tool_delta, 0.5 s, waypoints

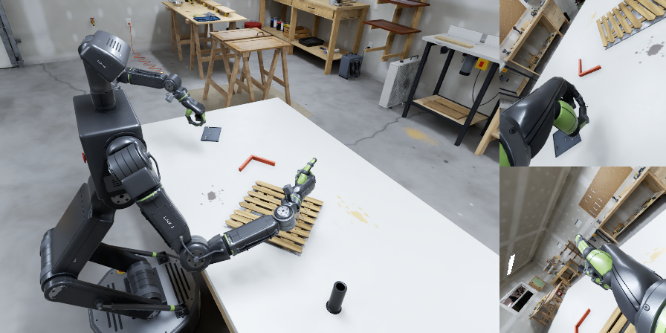R 196 684 947, -21 -11 97, 97 -15 19, 0, tips 68 94 79, 22 36 67, 6 32 58, -11 29 55, -27 36 68. L -219 769 1362, 0 100 0, -99 0 15, 0, tips 17 -40 106, 19 -52 108, 7 -44 69, -10 -41 61, -22 -40 56. Base. Camera 942, 2 59 81, 100 -4 0

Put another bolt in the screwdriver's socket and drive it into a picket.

R501499504500499500501t497502500i501501496m500504498r500502497l500501497 L497503501500500500500t500498499i500501499m500500500r499500499l501500500 B505477519
